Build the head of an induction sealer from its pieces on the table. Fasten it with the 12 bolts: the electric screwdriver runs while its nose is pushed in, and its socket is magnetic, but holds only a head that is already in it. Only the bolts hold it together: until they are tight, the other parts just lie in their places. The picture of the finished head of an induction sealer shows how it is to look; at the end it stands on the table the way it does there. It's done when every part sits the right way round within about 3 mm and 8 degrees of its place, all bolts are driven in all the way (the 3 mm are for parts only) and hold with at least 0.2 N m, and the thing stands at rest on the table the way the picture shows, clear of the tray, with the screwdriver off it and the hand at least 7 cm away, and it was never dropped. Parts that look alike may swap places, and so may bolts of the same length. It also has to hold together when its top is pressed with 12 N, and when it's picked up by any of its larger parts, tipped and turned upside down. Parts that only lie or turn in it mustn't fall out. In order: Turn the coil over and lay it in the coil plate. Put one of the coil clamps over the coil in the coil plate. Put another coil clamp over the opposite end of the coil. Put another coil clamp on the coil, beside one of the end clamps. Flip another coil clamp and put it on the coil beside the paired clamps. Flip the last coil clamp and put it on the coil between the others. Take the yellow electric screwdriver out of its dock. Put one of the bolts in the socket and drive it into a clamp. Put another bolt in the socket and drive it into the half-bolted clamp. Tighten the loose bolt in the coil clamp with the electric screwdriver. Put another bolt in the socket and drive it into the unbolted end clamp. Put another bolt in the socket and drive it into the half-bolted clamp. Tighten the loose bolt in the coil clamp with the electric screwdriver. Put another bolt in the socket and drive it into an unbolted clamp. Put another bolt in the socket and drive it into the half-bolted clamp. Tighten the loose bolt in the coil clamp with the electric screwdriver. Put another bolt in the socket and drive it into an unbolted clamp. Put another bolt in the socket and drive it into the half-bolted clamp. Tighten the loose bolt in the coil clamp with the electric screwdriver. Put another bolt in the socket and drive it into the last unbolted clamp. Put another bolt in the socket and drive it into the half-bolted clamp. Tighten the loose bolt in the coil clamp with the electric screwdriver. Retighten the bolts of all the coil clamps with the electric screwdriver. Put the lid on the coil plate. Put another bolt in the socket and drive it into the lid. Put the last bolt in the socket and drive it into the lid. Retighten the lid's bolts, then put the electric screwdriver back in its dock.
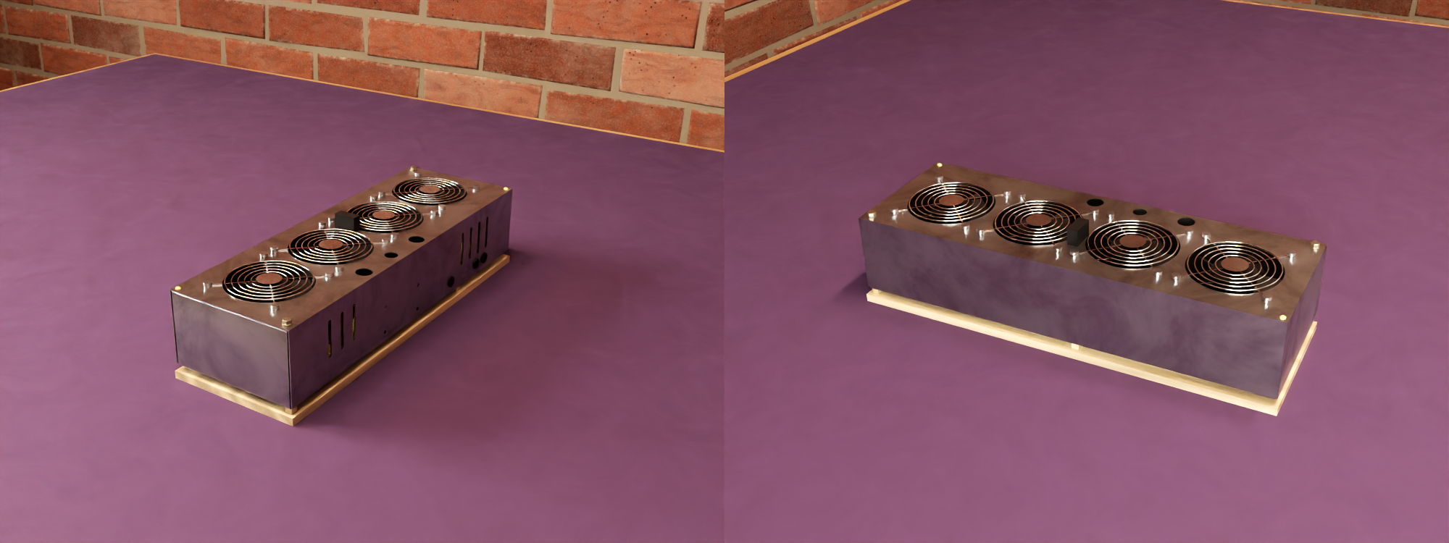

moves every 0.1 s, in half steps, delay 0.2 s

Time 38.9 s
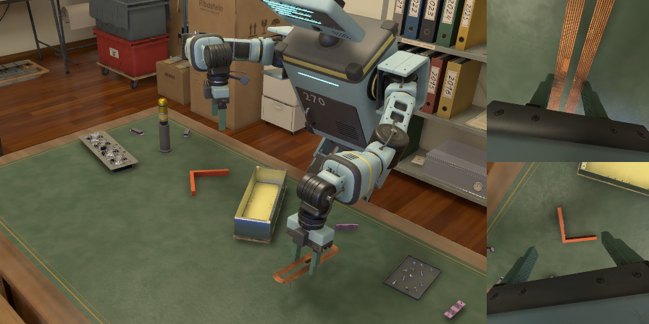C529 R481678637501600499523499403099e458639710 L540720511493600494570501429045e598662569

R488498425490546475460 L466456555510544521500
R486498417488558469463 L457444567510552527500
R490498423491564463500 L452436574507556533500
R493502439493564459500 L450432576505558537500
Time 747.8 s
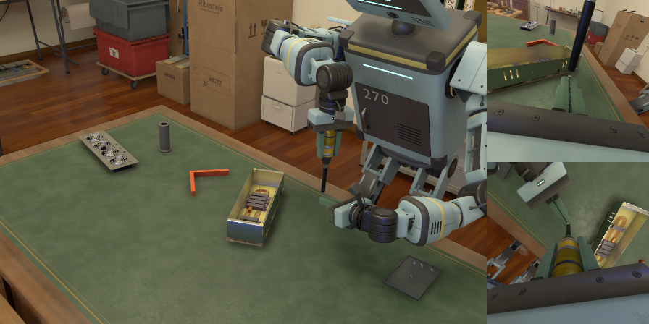C529 R558667564501600497405500470032e527609636 L557702564443518581582500557002e661690548

hold
hold
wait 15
R500504500
R502510500
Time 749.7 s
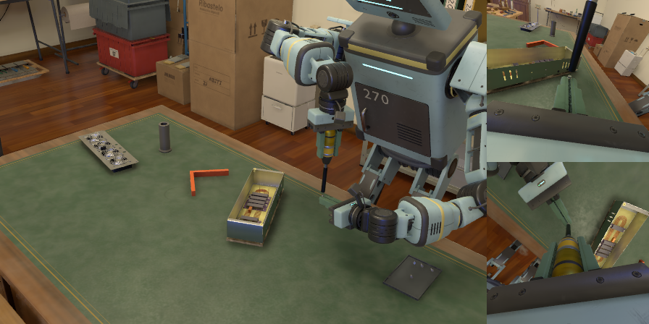C529 R558667564501600497405500470032e527609636 L557702564444517581582500557002e660690548

R502512502
R500508502
R500504498
R502504496
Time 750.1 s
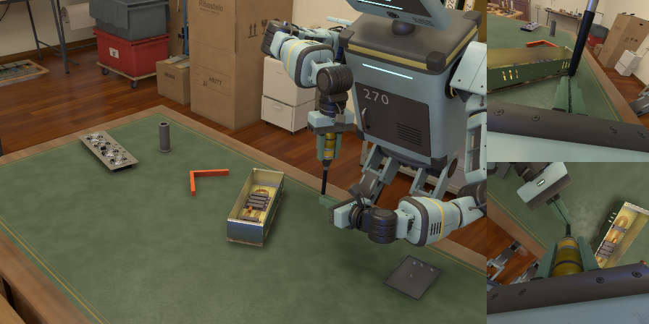C529 R558669564501600497405500470032e527610636 L557702564444517581582500557002e660690548

hold
R502502502
R500500506
R496500506
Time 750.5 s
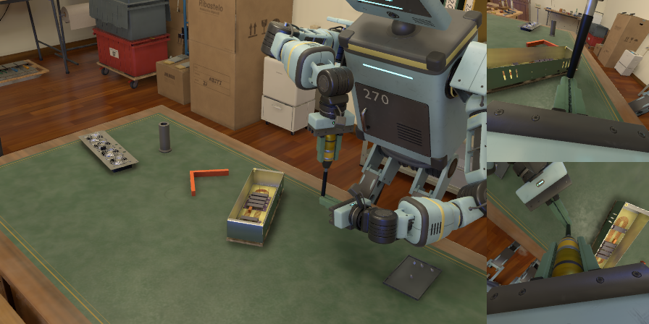C529 R558670563501600497405500470032e527611636 L557702564444517581582500557002e661690548

R496500502
R496502496
R500502494
R504500496
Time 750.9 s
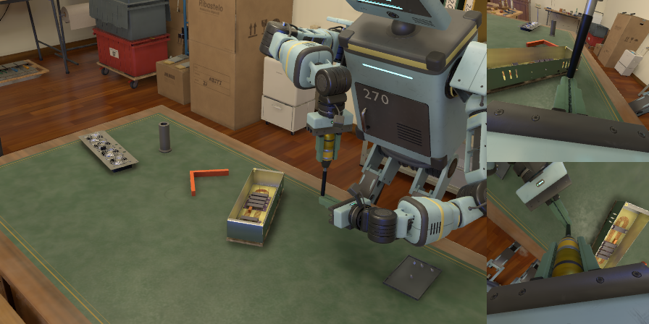C529 R557670564502600496405501470032e526611637 L557702564444518581582500557002e660690548

R504502498
R500504500
R498508502
R498510500
